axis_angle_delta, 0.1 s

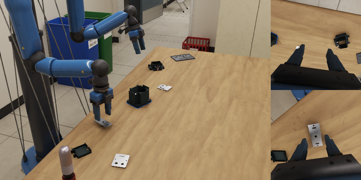R 424 -198 58, -1 0 -100, 35 94 -1, 52. L 384 353 174, 27 0 -96, 1 100 0, 66. Base. Camera 982 -1131 737, -35 82 -46, 92 39 -2

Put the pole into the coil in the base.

right position: 0.0 0.0 -0.3
left position: 0.0 0.0 0.0
base: 0.0 0.0 0.0
